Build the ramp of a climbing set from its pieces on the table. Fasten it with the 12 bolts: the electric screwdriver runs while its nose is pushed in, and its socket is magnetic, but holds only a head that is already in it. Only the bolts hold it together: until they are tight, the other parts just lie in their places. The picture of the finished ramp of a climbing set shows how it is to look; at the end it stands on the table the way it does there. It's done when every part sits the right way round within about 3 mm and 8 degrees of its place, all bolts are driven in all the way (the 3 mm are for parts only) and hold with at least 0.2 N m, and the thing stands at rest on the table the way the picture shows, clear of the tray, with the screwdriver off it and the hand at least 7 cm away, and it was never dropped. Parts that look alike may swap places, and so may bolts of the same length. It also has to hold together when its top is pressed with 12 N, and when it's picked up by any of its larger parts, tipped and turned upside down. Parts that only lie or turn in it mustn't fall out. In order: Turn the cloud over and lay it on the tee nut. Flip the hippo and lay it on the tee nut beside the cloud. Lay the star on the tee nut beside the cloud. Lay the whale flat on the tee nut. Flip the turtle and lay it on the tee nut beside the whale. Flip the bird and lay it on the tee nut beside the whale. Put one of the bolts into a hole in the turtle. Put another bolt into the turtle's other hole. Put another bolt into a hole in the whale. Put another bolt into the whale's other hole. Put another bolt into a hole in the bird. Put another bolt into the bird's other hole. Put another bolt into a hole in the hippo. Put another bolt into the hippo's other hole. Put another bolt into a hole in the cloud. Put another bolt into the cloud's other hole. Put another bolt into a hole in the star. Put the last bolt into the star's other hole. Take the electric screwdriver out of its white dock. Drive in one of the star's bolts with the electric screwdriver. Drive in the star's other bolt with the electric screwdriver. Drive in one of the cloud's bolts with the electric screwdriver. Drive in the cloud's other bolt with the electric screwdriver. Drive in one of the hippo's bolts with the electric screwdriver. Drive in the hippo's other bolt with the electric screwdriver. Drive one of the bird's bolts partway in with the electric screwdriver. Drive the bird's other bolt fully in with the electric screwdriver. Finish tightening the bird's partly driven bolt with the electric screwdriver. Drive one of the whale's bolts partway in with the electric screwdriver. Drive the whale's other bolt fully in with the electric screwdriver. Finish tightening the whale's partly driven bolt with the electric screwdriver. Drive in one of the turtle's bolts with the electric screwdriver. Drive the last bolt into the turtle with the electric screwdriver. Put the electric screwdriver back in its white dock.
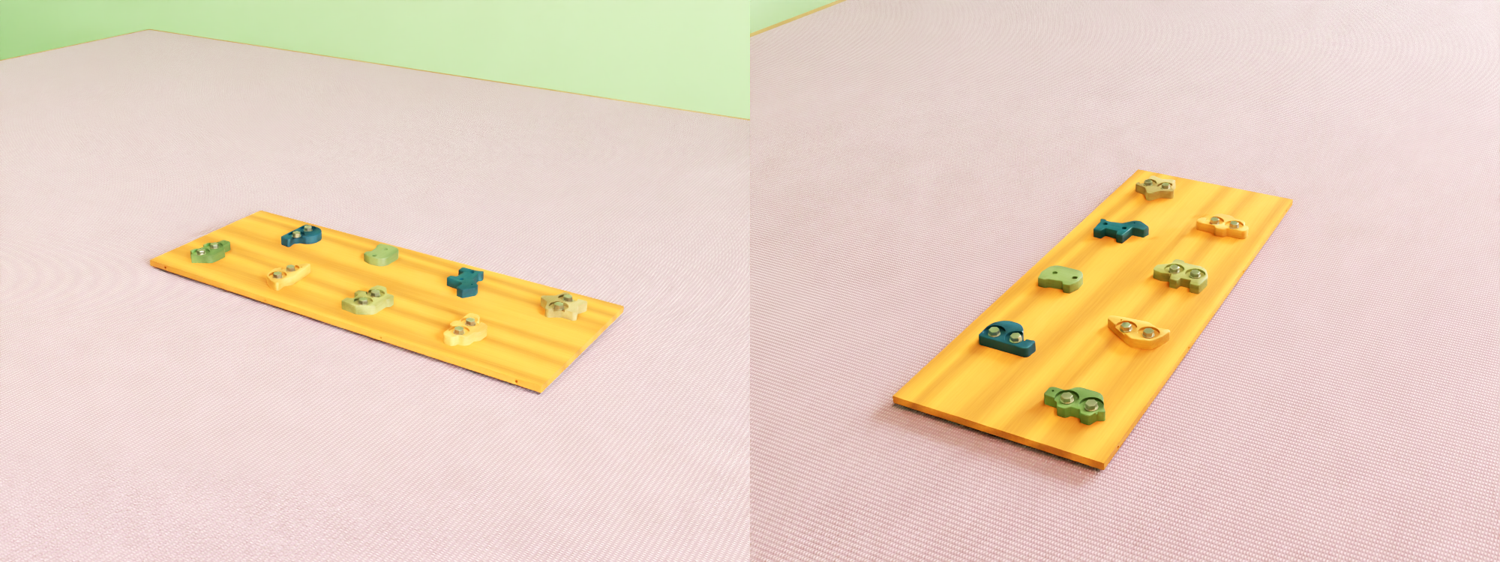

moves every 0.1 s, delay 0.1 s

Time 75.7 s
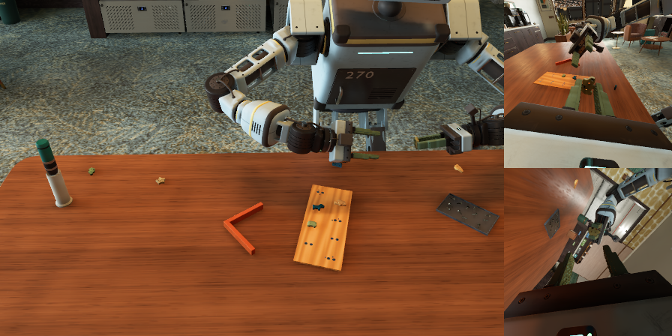C538 R585677497599511502507426567055e473664548 L612679501401515498503531595023e724677554

R519493503512500492500 L484490492485501511500
R523497501506500496500 L479494494491500507500
R521499500 L480498497495500503500
R516499501 L485499499498500501500
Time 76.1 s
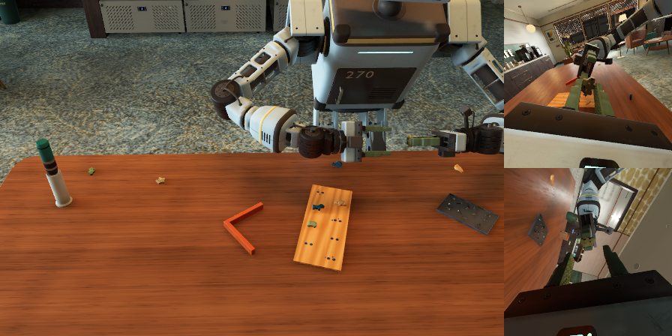C538 R593675498600501502499416555055e478669545 L606676498400501498499549587023e715687553

R509500501 L491500500
hold
hold
hold
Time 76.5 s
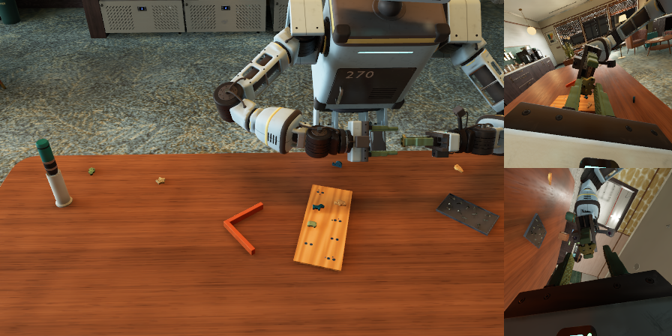C538 R597675498600500502499416555055e480670542 L601676498400500498498550586023e712688551

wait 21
R500500500500500500490
R502500500
R505500500501501500500
R509501500
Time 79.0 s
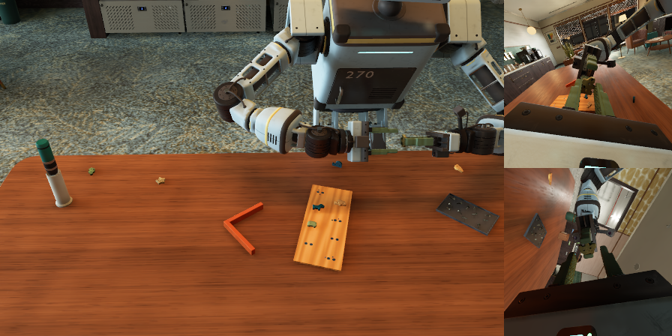C538 R597675498600501502499416555045e480670542 L601676498400500498498550586023e712688551

R512500501501501500500
R510500501501501500500
R506500501
R503500501501500500500
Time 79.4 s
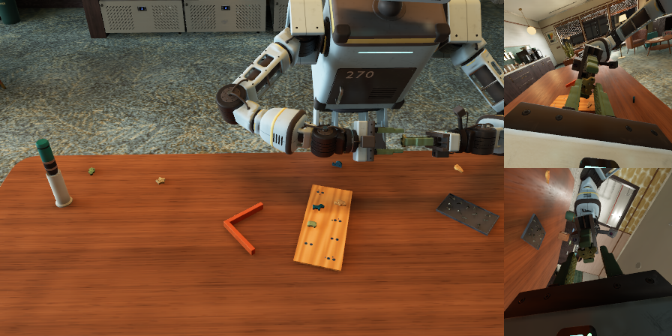C538 R602675498600500501500415553045e482671541 L601676498400500498498550587023e712688551

hold
hold
R500500500500500499483
hold
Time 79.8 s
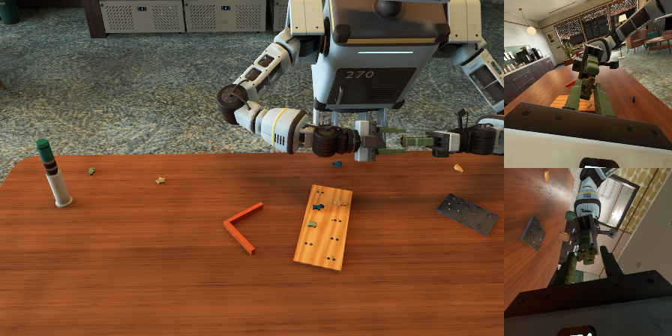C538 R602675498600500501500415553045e483671540 L601676498400500498498550586023e712688551

hold
hold
hold
R500500500500500500492
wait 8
L500500500500500500517
hold
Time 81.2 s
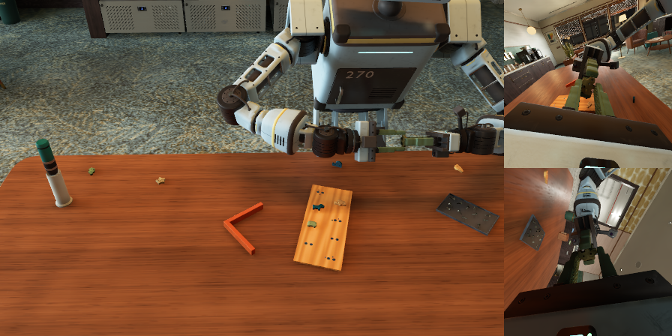C538 R602675498600500501499415553034e483671540 L601676498400500498498550586023e712688551

hold
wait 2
L501500500
R498500500 L502500500
R494501499499500501500 L509500500
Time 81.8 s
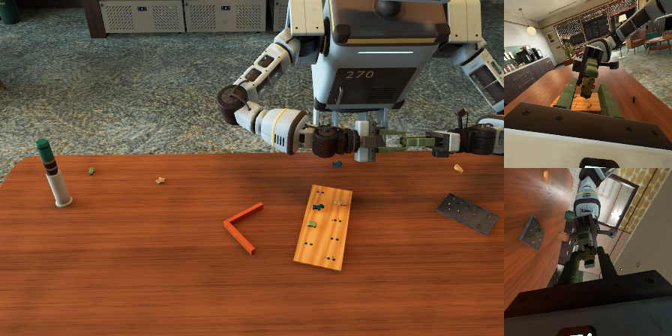C538 R602675498600500501499415553034e483671540 L601676498400500498498550587040e712688551

R488501498498500502500 L517499500
R484503497494500504500 L521499501503500497500
R482506494489500508500 L522500502506500492500
R483509492484498511500 L519500503509499486500
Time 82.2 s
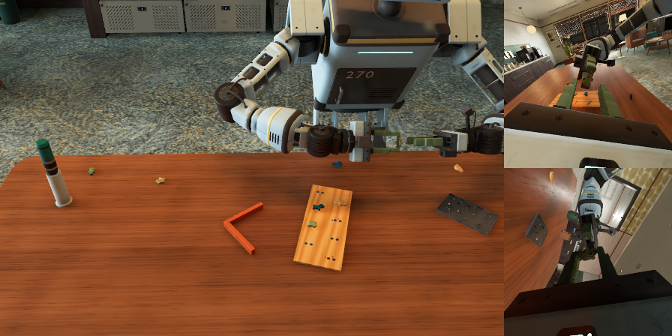C538 R598676497600503500502417556034e480669542 L608675498400502498499549587040e716687553

R486511489480497514500 L514500504513498481500e524456491
R488513489478496515500e497477493 L512499505516497478500
R488513490478495516500 L511499505516495477500
R488512489478494516500 L511498505515494476500
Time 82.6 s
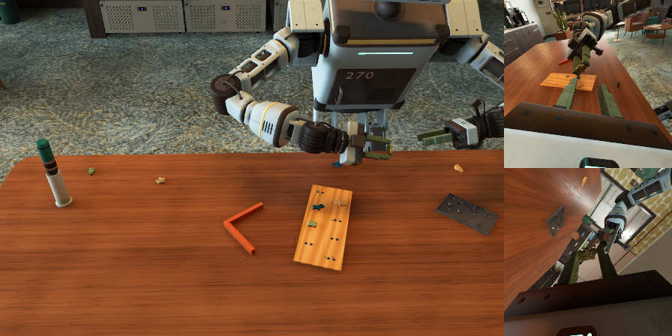C538 R592680494598520501513435574034e478661541 L614675499403524498506534594040e725669550

R487514489479492516500 L512500504515493476500
R486513489480491516500 L513498503515491476500
R486513489480490516500 L513497504514490476500
R486512488481489516500 L513496505512489476500
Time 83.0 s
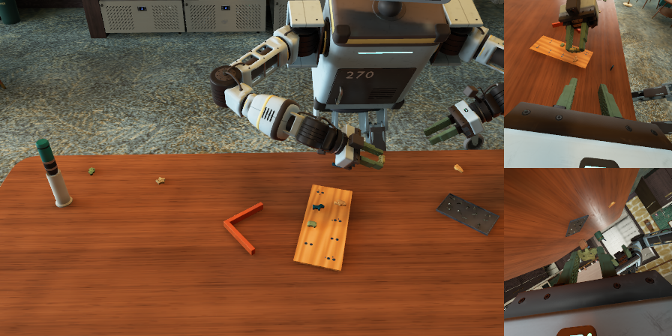C538 R585686489589546500515469594034e478654538 L620675501420560498503507600040e727653545

R486511489482487516500 L512497505511488477500
R486511489482486516500 L510497504509490481500
R487512489483485516500 L507498502506493487500
R486512489484485515500 L504499501503496493500
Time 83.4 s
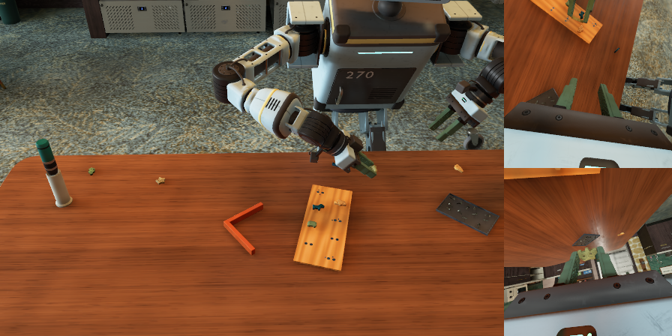C538 R579691484575566500500499600034e480649535 L625673503444583499487493599040e723642539

R486511489485484515500
R486511489486483516500
R487511489488482516500e513488489
R486511488489481516500
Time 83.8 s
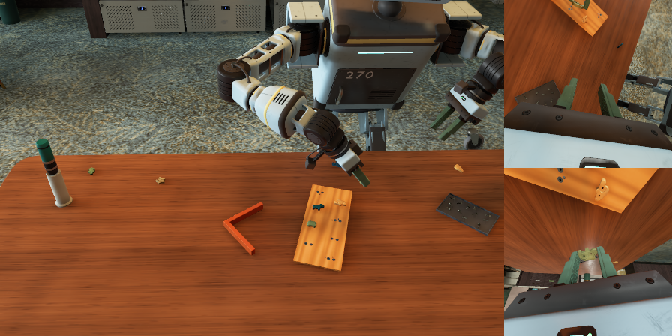C538 R574696480561580500477517596034e484645531 L626673503450587499483491598040e721640538

R485510488489481516500
R485510489490480516500
R485509488492479516500
R485510489494479516500
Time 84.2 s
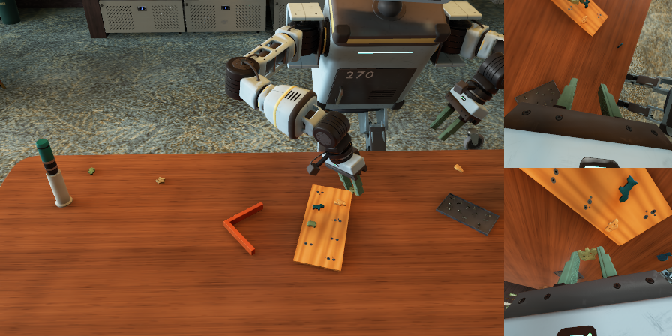C538 R566701474537593500442523578034e490641526 L626673503450586499483491598040e721640538

R485510489494479516500
R485510489495479515500
R486511490497480514500
R489515492498484512500
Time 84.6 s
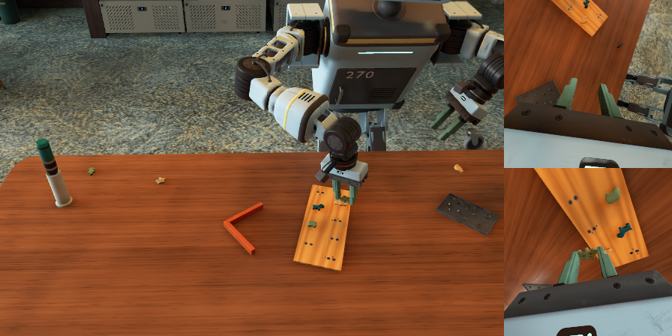C538 R560705469514599500416511554034e497640522 L626673503450586499483491598040e721640538

R493519495499490508500
R496519497500494505500
R498515499
R500508500e501500499
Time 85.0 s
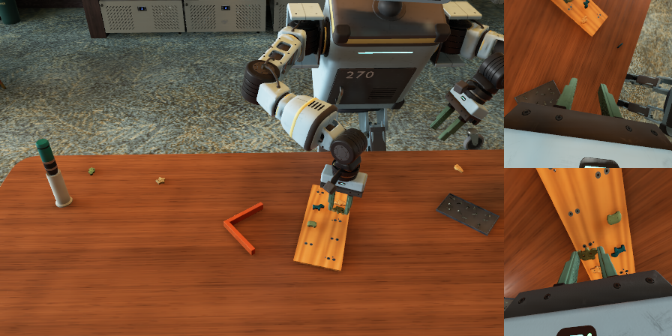C538 R556713467500600500407500538034e502642520 L626673503450586499483491598040e721640538

R500503500 Le500498500
L500500500
hold
hold
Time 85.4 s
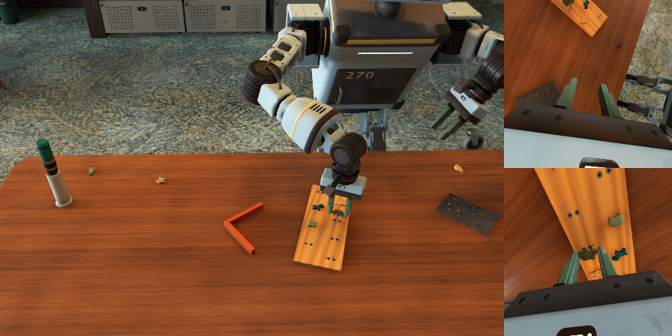C538 R556715466500600500407500537034e503641519 L626672503450586499483492598040e721639538

hold
R500500500
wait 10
R500504500
R500509500
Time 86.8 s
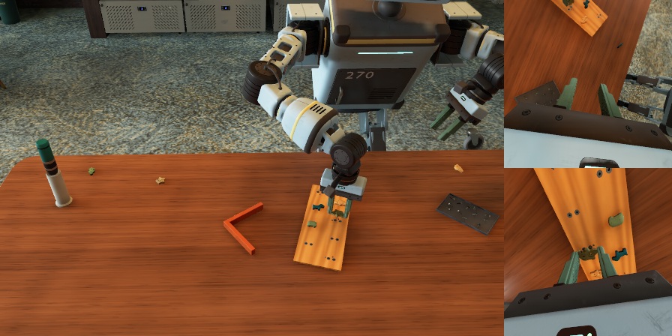C538 R556715467500600500407500537034e503641519 L626673503450586499483491598040e721640538

R500513500
R500514499
R500511500499500500500
R501507500
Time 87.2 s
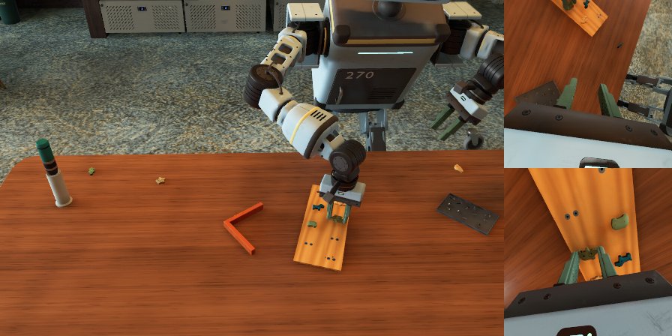C538 R556721466500600500407500537034e504644519 L626673503450586499483491598040e721640538

R500503500
R500504500
hold
hold
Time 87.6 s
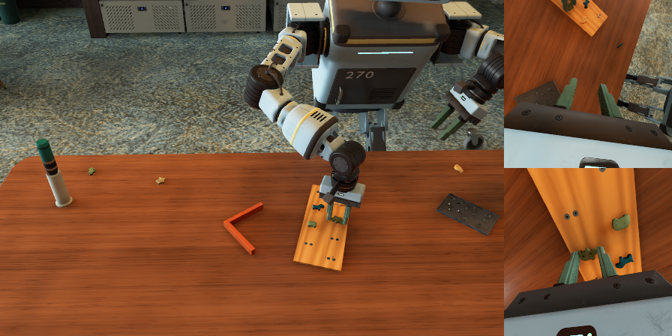C538 R556721466499600499407500537034e504645519 L626673504450586499483491598040e721640538

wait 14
R501503501
R501503502
hold
R500502503
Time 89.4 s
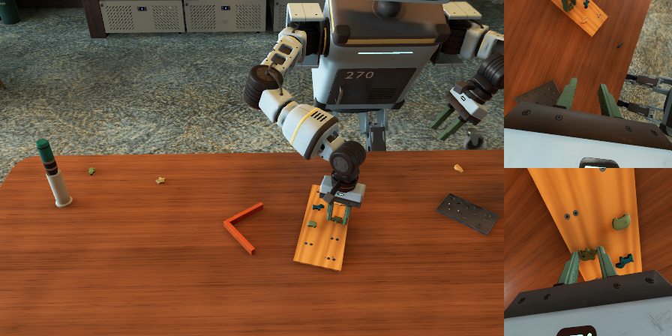C538 R556722467499600499407500537034e504645519 L626673503450586499483491598040e721640538

hold
hold
hold
hold
hold
R500500501
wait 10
R500500500500500500514
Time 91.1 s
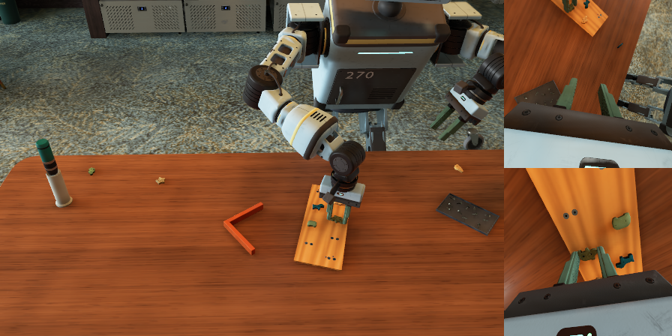C538 R556722467500600499407500537034e503645519 L626673503450586499483491598040e721640538

R500500500500500500510
hold
hold
R500500500
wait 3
R500499500
R500496500
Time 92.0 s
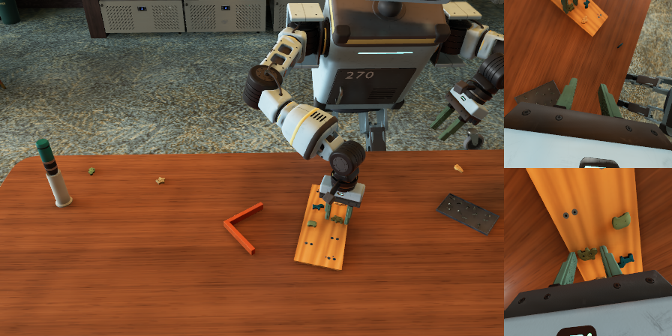C538 R556722467500600499407500537044e503645519 L626673503450586499483491598040e721640538

R500490500
R499483501
R493479503500501500500
R484479506501502500500
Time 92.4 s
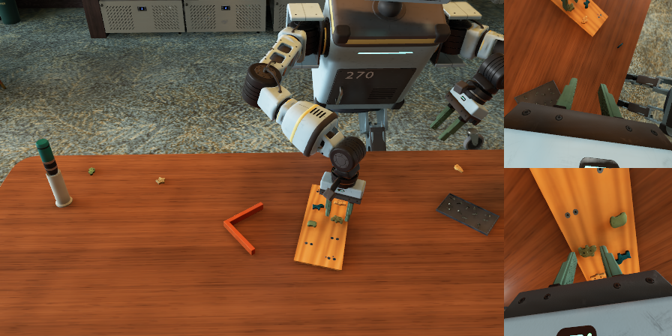C538 R556717467500600499407500537044e502643520 L626673503450586499483491598040e721640538

R472484509501504500522
R461493511500505500500
R455498513500505500500
R454500515500506500500
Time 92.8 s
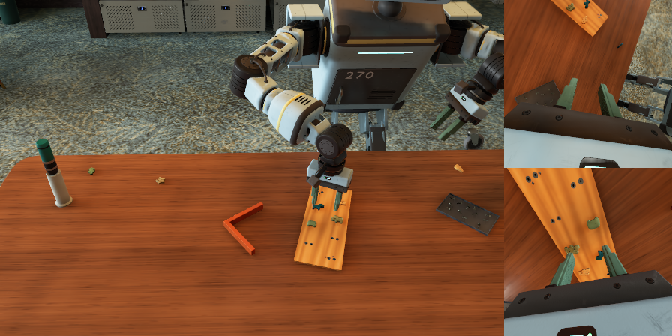C538 R545711471500600499409500542059e492639525 L626673503450586499483491598040e721640538

R454500516500506500500
R452500517501505500500e469497528
R452499516501505500500
R453499516500506500500
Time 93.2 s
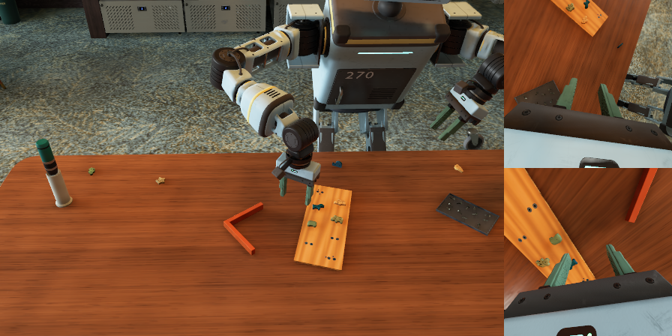C538 R524711478500600499413500550066e477639537 L626673503450586499483491598040e721640538

R453499516500506500500
R452499516501506500500
R452500515501506500500
R453501515500506500500e483499530
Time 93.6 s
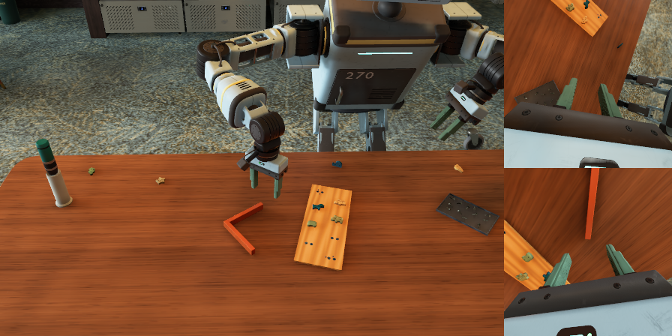C538 R503710486500600500418500557066e466639551 L626673503450586499483491598040e721640538

R453501516500505501500
R452501516500505501500
R452501516500506500500
R452500516500506500500
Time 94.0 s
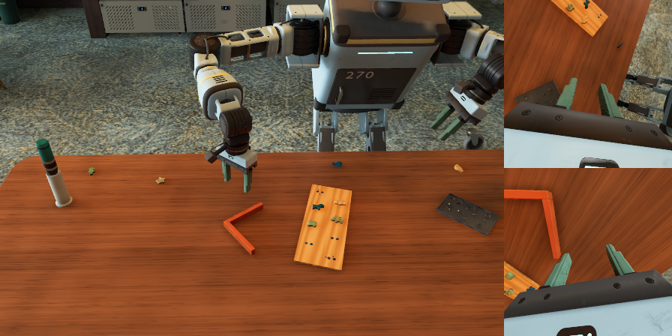C538 R483711493500600500423500564066e460640565 L626673503450586499483491598040e721640538

R452500516500506500500
R452500515500506500500
R453500515500505500500
R452500514500505501500
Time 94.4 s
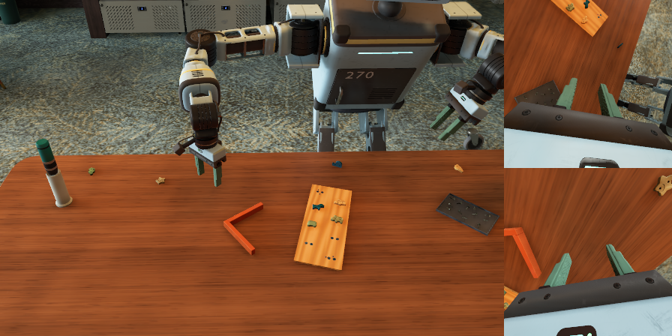C538 R462710500500600499429501571066e456641576 L626673503450586499483491598040e721640538

R452499514500506501500
R453499515501506500500
R454501516501506500500
R456502515500505500500
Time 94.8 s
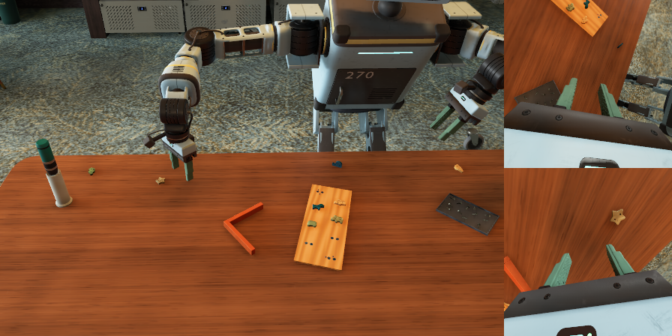C538 R441710507500600500435500576066e455641581 L626673503450586499483491598040e721640538

R463506513499504501500
R474513510500503501500
R486516506500502501500
R495515501500501500500
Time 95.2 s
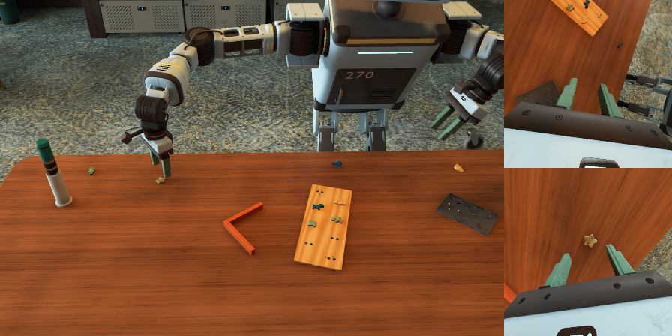C538 R425713513500600500440500580066e455642582 L626673503450586499483491598040e721640538

R499510500
hold
hold
hold
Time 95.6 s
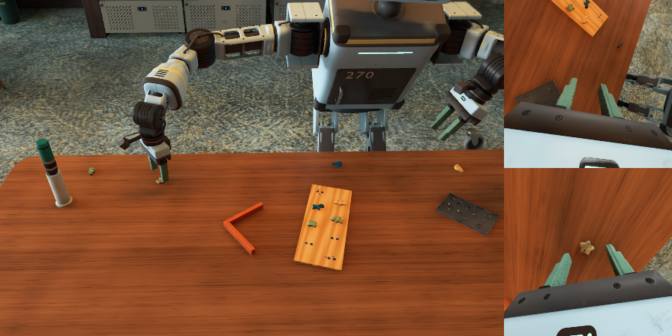C538 R424718513500600500441500581066e455643581 L626673503450586499483491598040e721640538

hold
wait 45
R500500500500500500480
R500501499500503500500
R500502499500507500500
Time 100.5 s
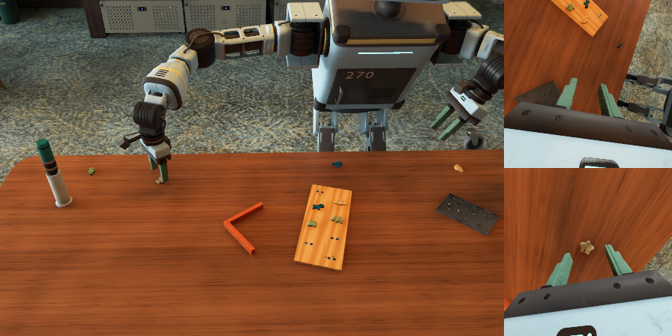C538 R424718513500600500441500581055e455643581 L626673503450586499483491598040e721640538

R500503499500513500500
R499503499500519500500
R499504499500523500500
R499505499500525500500
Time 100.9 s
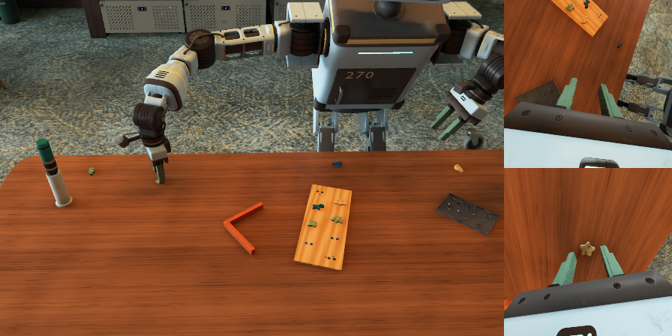C538 R423719512500600500461500592046e455643580 L626673503450586499483491598040e721640538

R499506499500523500500
R499508499500518500496
R499509499500511500500
R500508499500505500500
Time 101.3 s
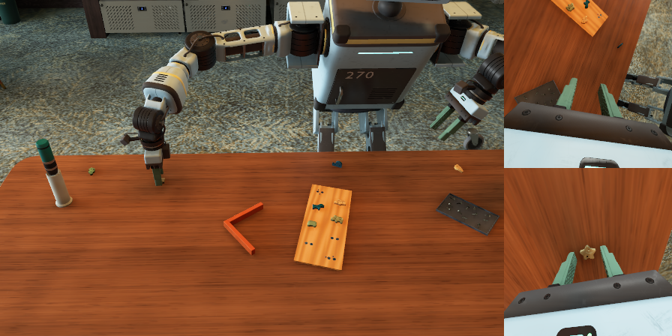C538 R423722512500600500491500600042e456644578 L626673503450586499483491598040e721640538

R500505500500502500500
R500503501
hold
hold
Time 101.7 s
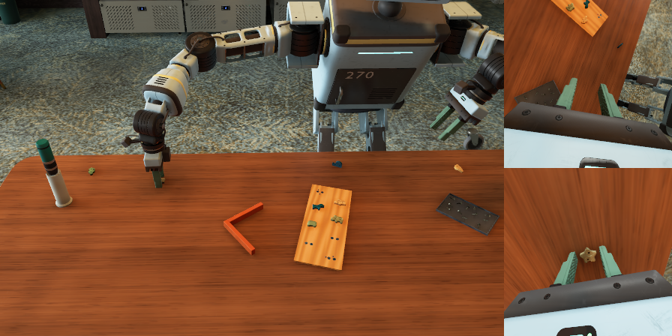C538 R423724512500600500495500600042e456644577 L626673503450586499483491598040e721640538

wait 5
R499500500500500500482
hold
hold
hold
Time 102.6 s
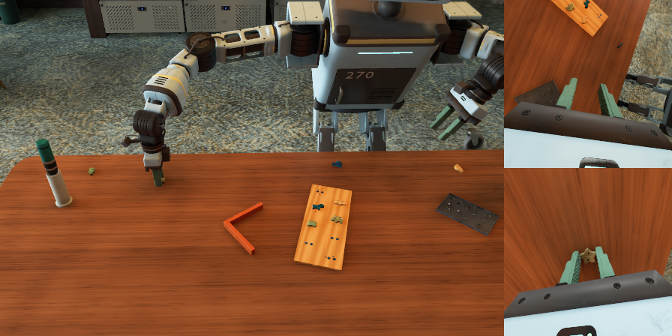C538 R423724512500600500494500600029e456644577 L626673503450586499483491598040e721640538

hold
R500500499500500500493
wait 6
R500499501
R500495501
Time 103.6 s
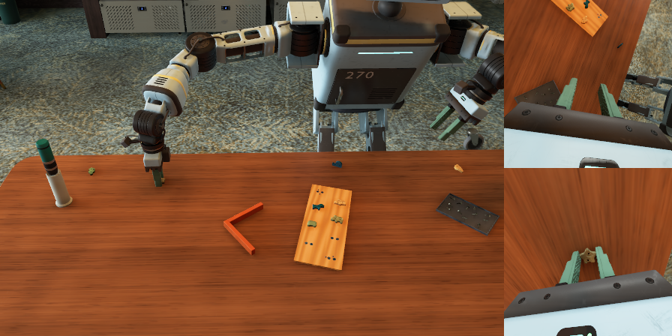C538 R423724512500600500494500600029e456644577 L626673503450586499483491598040e721640538

R502488500
R507482499
R515480499
R529484497
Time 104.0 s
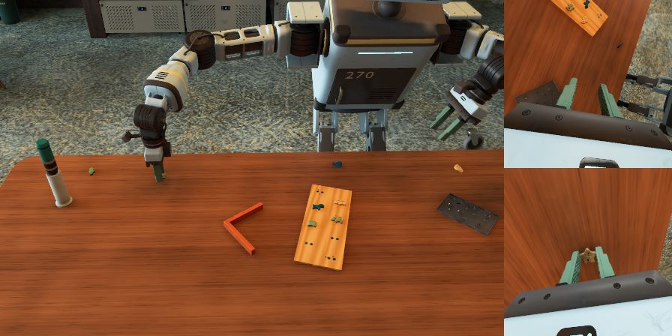C538 R425718512500600500494500600029e455643579 L626673503450586499483491598040e721640538

R540490496
R546495495
R549497495
R550498496
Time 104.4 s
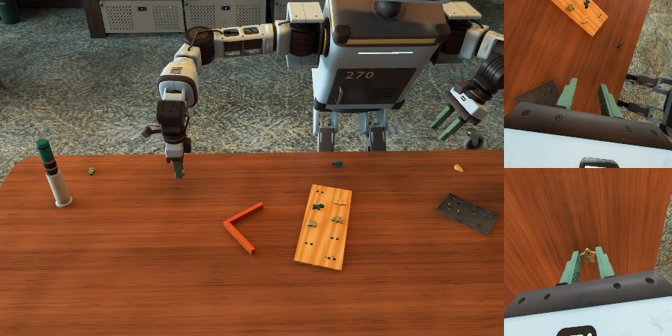C538 R443714510500600500494500600029e455642584 L626673503450586499483491598040e721640538

R550497496
R550497496
R550497495500499500500
R549497495
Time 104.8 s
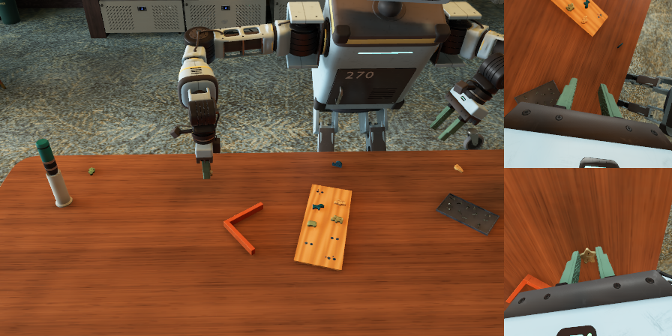C538 R464713508500600500494500600029e455642583 L626673503450586499483491598040e721640538

R548497494e503498483
R550498494
R550497493
R551498494e508499473
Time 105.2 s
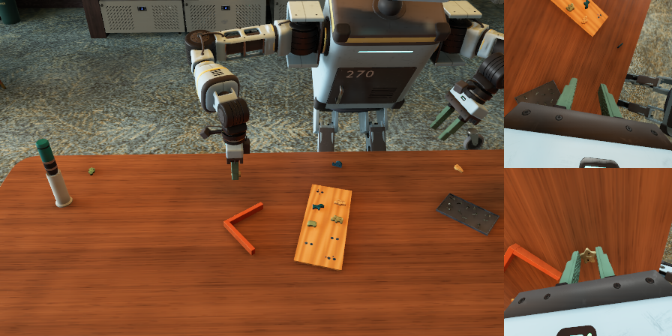C538 R486712505499600500494500600029e456642576 L626673503450586499483491598040e721639538

R550497494
R550496494
R551497494e514499467
R550496494
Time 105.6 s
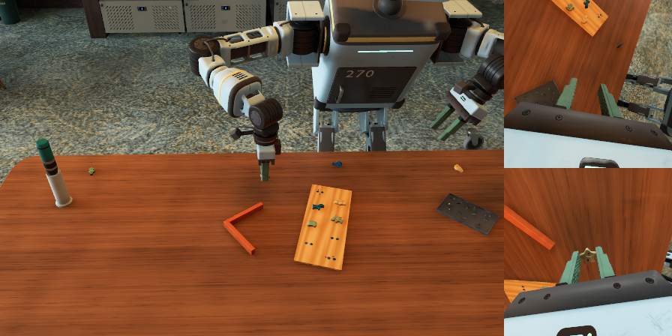C538 R508710502500600500494500600029e460642564 L626673503450586499483491598040e721639538

R550495494
R550496495
R549499496
R547499495e527499467
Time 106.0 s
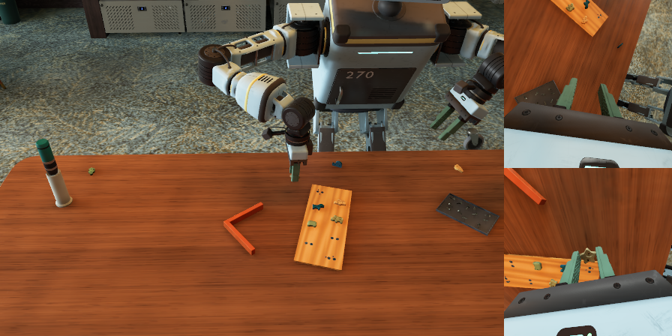C538 R530709499499600500494500600029e469642548 L626673503450586499483491598040e721639538

R543502494
R532508496
R520514498
R508515499
